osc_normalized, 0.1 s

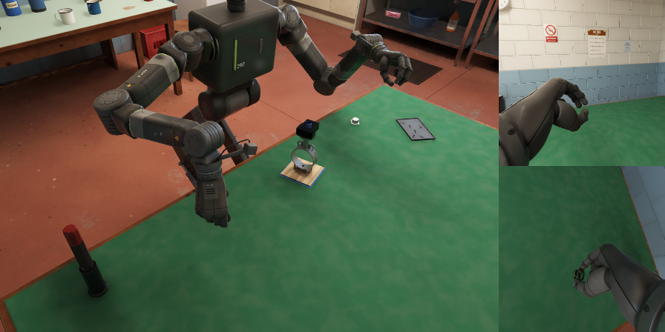R 495 -457 135, -17 29 -94, 72 -61 -32, 8, tips 16 31 124, 15 65 125, 6 44 67, -10 42 60, -21 40 54. L 538 196 299, 54 -63 -56, -78 -12 -62, 7, tips 17 -39 120, 23 -61 123, 6 -62 122, -10 -40 63, -21 -39 57. Base. Camera 1007 -841 835, -57 52 -64, 67 74 0

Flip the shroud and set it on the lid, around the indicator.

[0.011, 0.086, 0.040, 0.107, -0.015, -0.008, 1.00, 0.000, 0.000, 0.000, 0.000, 0.000, 0.000, 0.000, 0.000, 0.000, 0.000, 0.000, 0.000, 0.000, 0.000, 0.000, 0.004, -0.084, 0.007, -0.020, -0.003, -0.091, 0.31, 0.000, 0.000, 0.000, 0.000, 0.000, 0.000, 0.000, 0.000, 0.000, 0.000, 0.000, 0.000, 0.000, 0.000, 0.000, 0.000, 0.000, 0.000]
